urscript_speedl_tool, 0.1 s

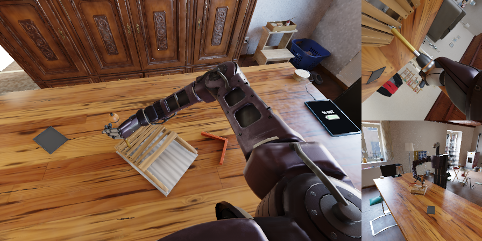R -261 488 336, -95 10 28, -26 19 -95, 0, tips 16 60 94, 18 64 105, 4 35 101, -10 50 101, -22 75 91. Base. Head -24 53. Camera 688, 0 80 60, 100 0 0

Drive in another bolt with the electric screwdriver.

speedl(in_tool([-0.014, -0.001, 0.002, 0.00, 0.00, 0.00]), a=5)
rq_move(255)
set_thumb([0.000, 0.000, 0.000])
set_index([0.000, 0.000, 0.000])
set_middle([0.000, 0.000, 0.000])
set_ring([0.000, 0.000, 0.000])
set_little([0.000, 0.000, 0.000])
set_base([0.000, 0.000, 0.00])
set_head([0.00, 0.00])
